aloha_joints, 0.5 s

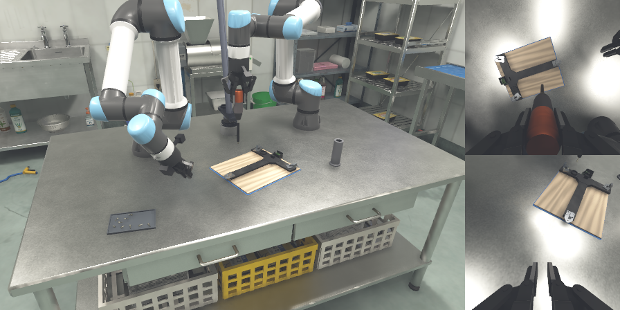R joints -20 10 118 99 69 18, 472 -337 96, -30 48 -82, 70 70 15, 15. L joints 47 11 84 95 90 47, 351 -90 308, 0 0 -100, -1 -100 0, 35. Camera 1451 -522 700, -82 31 -48, 35 94 0
[0.821, 0.187, 1.468, 1.658, 1.565, 0.813, 0.41, -0.345, 0.166, 2.066, 1.736, 1.212, 0.308, 0.18]

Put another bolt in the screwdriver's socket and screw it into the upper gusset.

[0.732, -0.084, 1.744, 1.663, 1.566, 0.734, 0.00, -0.408, 0.143, 2.152, 2.174, 1.392, 0.026, 0.18]
